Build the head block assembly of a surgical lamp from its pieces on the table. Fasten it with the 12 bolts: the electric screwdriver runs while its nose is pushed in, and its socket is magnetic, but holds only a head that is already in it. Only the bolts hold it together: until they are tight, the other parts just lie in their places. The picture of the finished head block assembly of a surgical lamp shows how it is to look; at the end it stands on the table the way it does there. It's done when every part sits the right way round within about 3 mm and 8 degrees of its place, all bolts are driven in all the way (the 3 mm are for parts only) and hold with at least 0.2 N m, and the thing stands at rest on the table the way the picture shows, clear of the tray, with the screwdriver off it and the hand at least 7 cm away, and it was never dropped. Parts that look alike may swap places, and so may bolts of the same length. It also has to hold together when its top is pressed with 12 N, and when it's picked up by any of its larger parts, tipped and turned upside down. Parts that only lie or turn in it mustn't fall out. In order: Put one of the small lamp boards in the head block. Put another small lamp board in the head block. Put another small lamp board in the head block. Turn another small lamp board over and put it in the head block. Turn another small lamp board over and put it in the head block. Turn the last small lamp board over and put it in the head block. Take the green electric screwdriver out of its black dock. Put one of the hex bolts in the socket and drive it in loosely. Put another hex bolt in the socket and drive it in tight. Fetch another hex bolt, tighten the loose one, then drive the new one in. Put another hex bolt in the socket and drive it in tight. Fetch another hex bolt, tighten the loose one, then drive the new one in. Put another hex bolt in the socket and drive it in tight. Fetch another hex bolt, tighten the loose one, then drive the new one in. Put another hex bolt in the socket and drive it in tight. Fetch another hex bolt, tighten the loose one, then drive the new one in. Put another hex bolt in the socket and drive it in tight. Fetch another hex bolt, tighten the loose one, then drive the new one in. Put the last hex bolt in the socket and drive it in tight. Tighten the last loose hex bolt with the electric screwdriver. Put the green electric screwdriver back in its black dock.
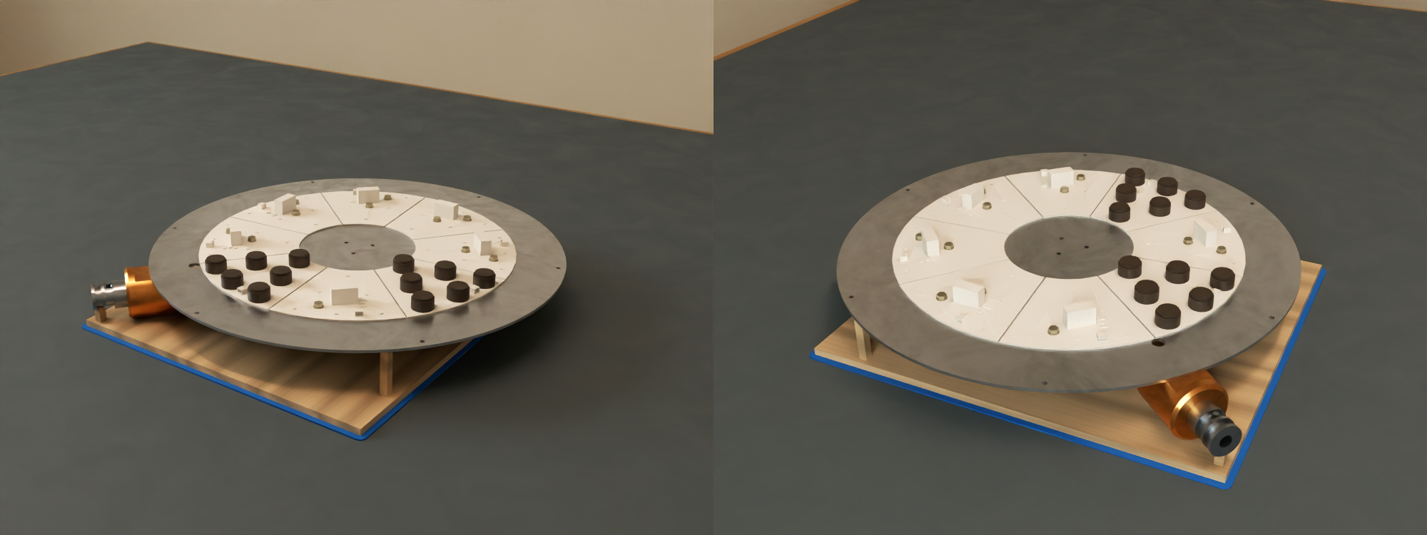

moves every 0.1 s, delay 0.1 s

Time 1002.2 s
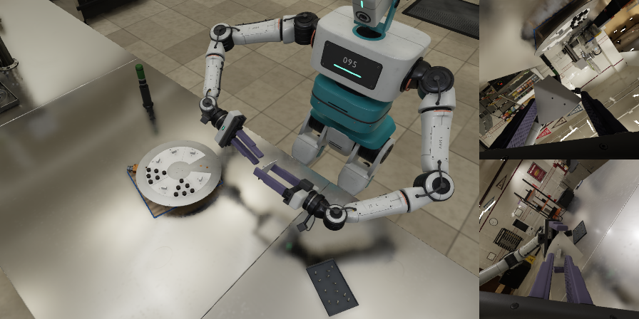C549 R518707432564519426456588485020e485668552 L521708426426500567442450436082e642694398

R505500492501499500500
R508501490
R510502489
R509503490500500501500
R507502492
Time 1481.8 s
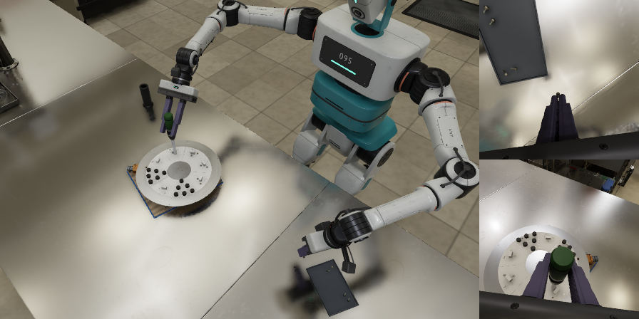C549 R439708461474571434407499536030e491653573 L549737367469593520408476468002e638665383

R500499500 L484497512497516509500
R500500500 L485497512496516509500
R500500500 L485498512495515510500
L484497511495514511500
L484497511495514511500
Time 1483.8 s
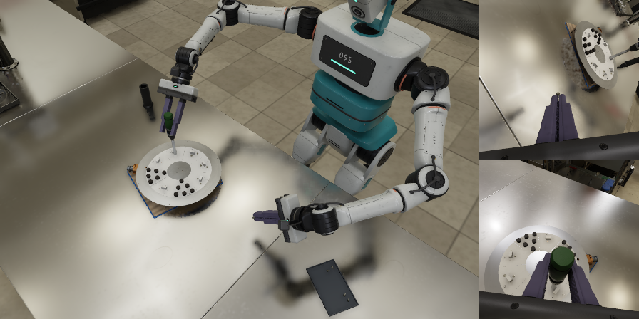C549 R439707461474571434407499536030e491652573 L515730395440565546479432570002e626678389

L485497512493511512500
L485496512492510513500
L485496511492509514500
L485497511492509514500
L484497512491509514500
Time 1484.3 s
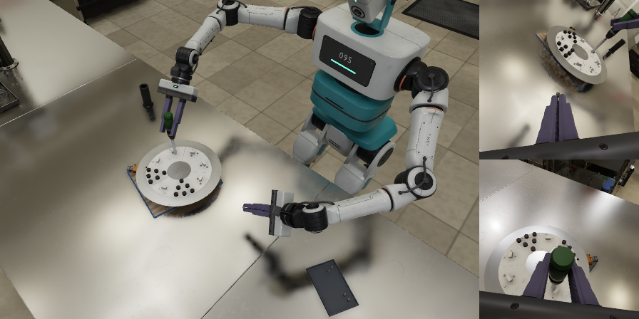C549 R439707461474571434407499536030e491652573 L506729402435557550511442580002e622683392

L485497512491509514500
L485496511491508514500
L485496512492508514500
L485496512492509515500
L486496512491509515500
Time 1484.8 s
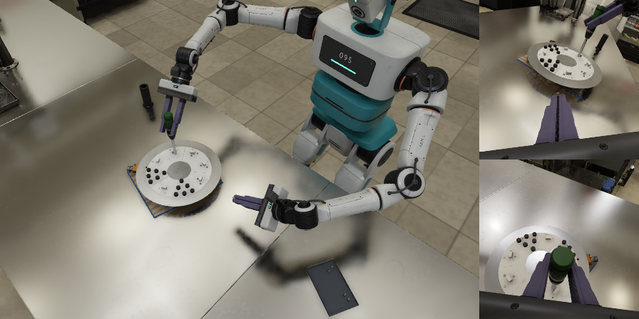C549 R439707461474571434407499536030e491652573 L498727409429546553539462584002e617688396

L486497512491509514500
L486496512491508514500
L486497513492508513500
L488497511493507512500
L491498508494505509500
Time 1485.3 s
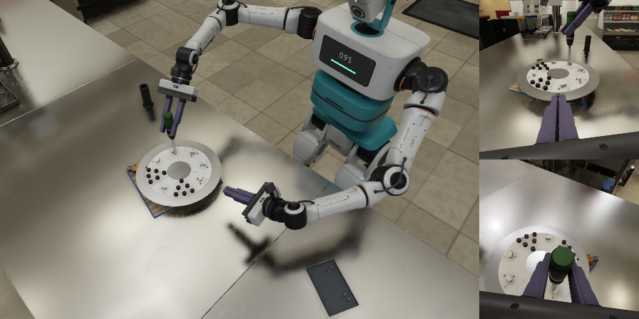C549 R439707461474571434407499536030e491652573 L490725415428536559559489580002e609692402

L495500505496504505500
L498499502
hold
hold
hold
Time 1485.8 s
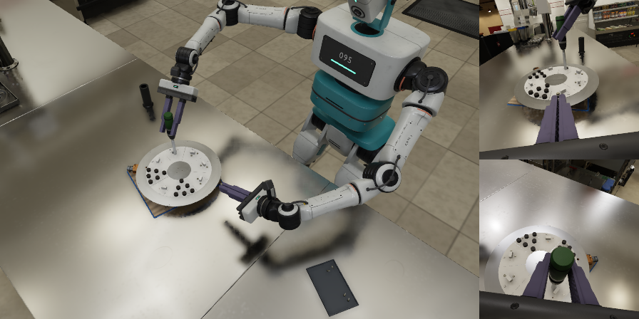C549 R439707461474571434407499536030e491652573 L488724418428533561565500576002e606692404

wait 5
L500500500500500501500
R500497500
R500490500
R502480498
R508470492
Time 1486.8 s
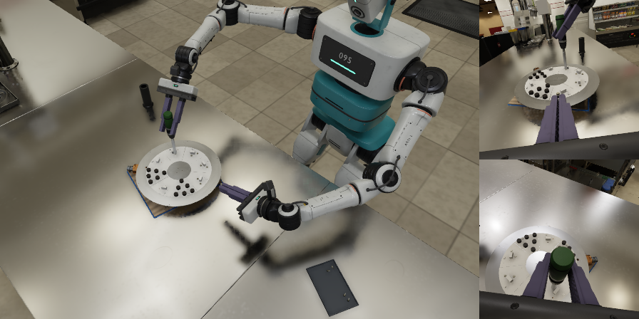C549 R439705461474571434407499536030e491652573 L487724418428532561565500576002e606692405

R516470484500501500500 L500500500
R525476473500502500500
R533482466500503500500
R536484463
R535484463500502500500e498486470
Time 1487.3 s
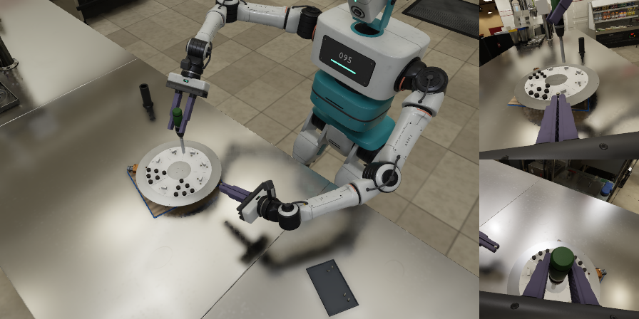C549 R452692448472571435408499539030e489646566 L487724418428532561565500576002e606692405

R535484463499503500500
R535485463
R535485463500502500500
R534485464500503500500
R534485464e508485461
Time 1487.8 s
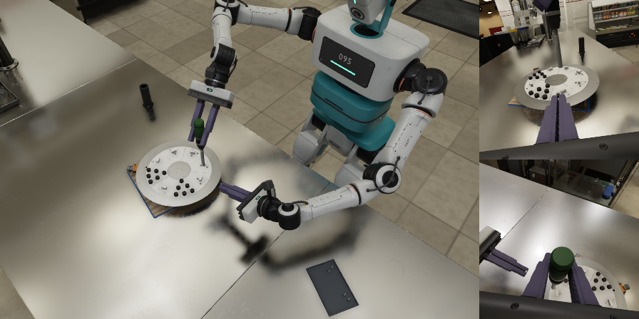C549 R471683427469571437410499543030e489639548 L487724418428532561565500576002e606693404

R532487466499502500500
R525494474
R518503482500501500500
R508510492
R503513498
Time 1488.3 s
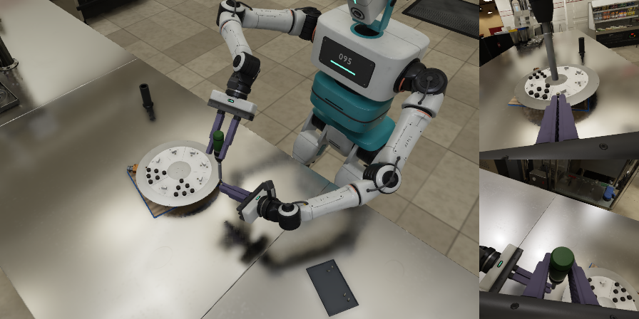C549 R484681412467571438411499546030e493635530 L487724418428532561565500576002e606693404

R501508500
hold
hold
hold
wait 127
R499500501500505500500
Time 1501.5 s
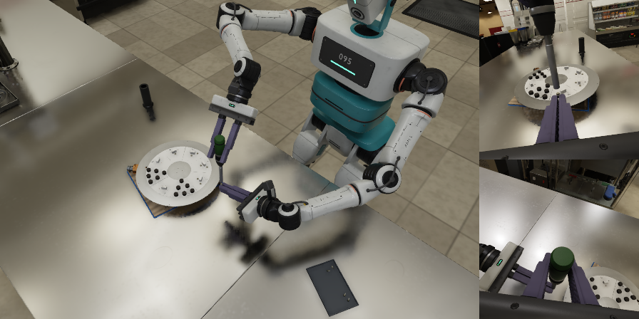C549 R484684412467571437411499546030e493636529 L487724418428532561565500576002e606693404

R498502501500511500500
R498503501500515500500
R497503502500517500500
R497503503500517500500
R497503503500516501500
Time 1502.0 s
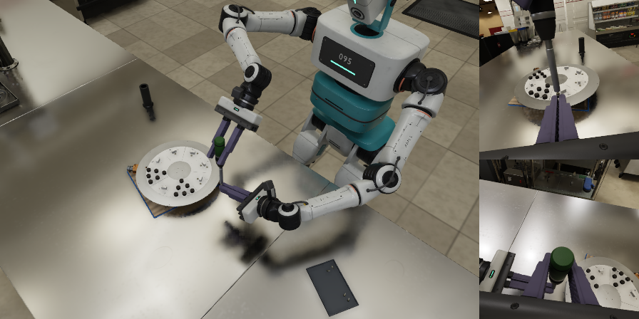C549 R483686413453571447425500566030e495635523 L487724418428532561565500576002e606693404

R498502502500512501500
R499501500500505500500
R500501500
hold
R501500501
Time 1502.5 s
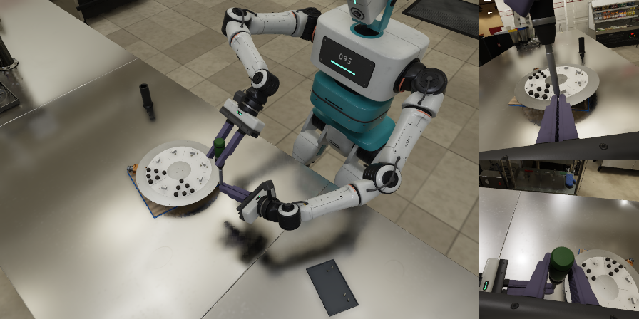C549 R482687414446571454435499576030e498635517 L487724418428532561565500576002e606693404

L500499500
R500501501
hold
R501500499500497500500
R502500498500491500500
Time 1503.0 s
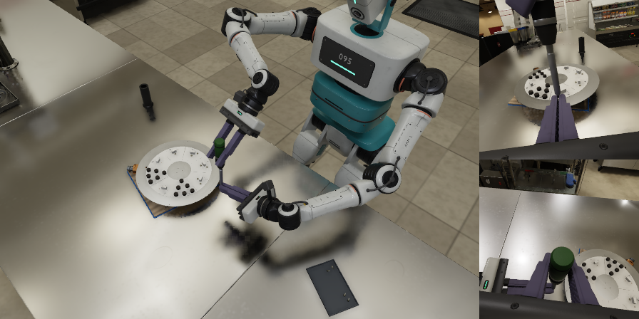C549 R482687414447571454434499575030e498635517 L487724418428532561565500576002e606693404

R502500498500487500500e492500515
R502500499500486500500
R503500499500487500500
R503500499500487500500
R503499498500486500500
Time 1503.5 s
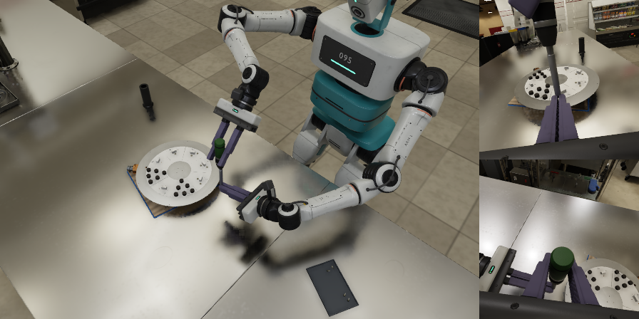C549 R484687413459571442418499557030e494636524 L487724418428532561565500576001e606692405

R503499499500486500500
R502499499500490500500
hold
hold
hold
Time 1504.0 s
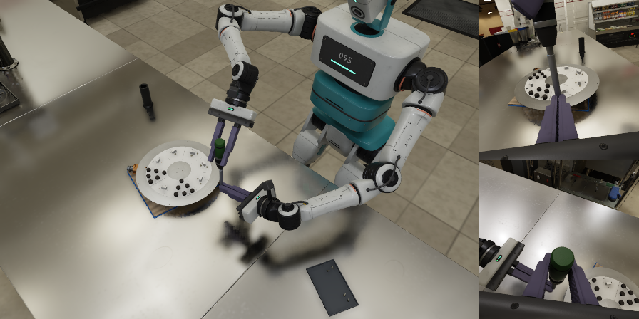C549 R485687412469571436409499542030e492638530 L487724418428532561565500576001e606692404

hold
hold
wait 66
L500501500500500500514
L500501500500500500509
hold
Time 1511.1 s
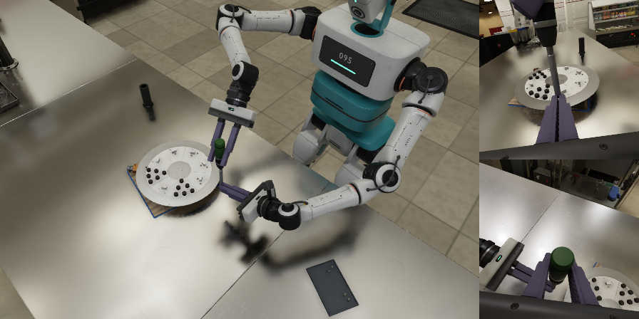C549 R485687412469571436410499543030e492638529 L487724418428532561565500576002e606692405

hold
R500498501 L502499499
R498493503 L507499495500500499500
R494490508 L513500489499499498500
R485494520 L520502483498497494500
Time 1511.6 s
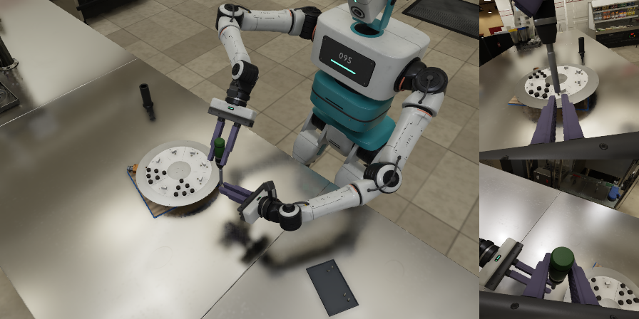C549 R484686412469571436410499543030e492638530 L489724417428533561565500576011e607692404

R475501531e492501533 L526505479498494490500
R469506538500501500500 L529507477497492488500
R467507540 L530507477496492486500
R467509540 L530507476496492485500
R466509540500501499500 L530507476496491485500
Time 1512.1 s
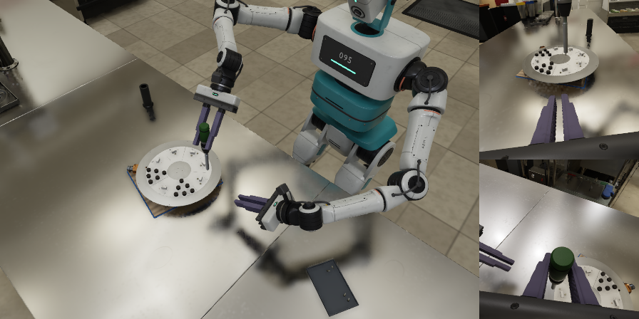C549 R471687429468570436410499544030e489640548 L503727405429549551555493584011e622688394

R467509540e502506537 L531507476496491485500
R468508540500501500500 L532507476496492485500
R468507540 L532507476497492485500e516481491
R468508540501502500500 L532506477497491485500
R468511538 L532507477496491485500
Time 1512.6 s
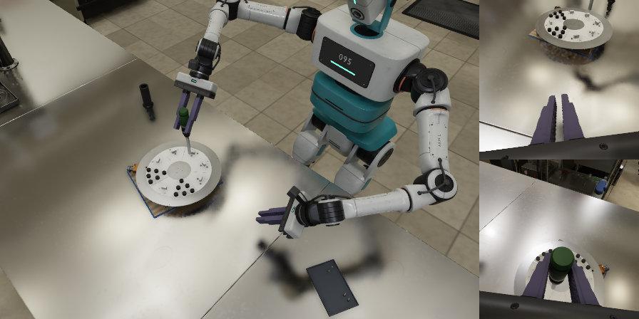C549 R453692452468570436410500545030e490644569 L520731391439572534536487592011e634679387

R472513532 L533507476496492485500
R480514522 L533506476496492485500
R489515513500501501500 L532506477496492485500
R496517506 L533506477496491485500
R500516502500500500500 L533506477496491485500
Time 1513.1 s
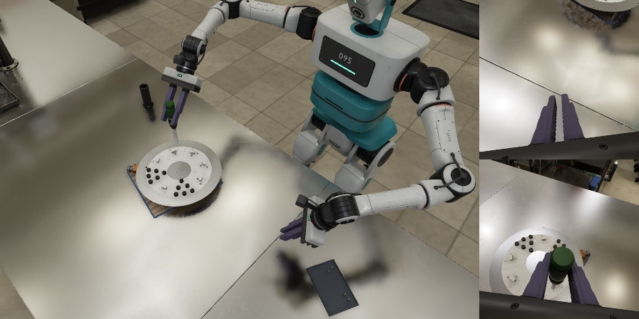C549 R440700467467571438411499546030e493648578 L538734378457588519516487598011e639671384

R501509500 L533506478496492485500
L533505478496492485500
R500499500 L533505478496491485500
L533506478496491485500
L529507480497492487500
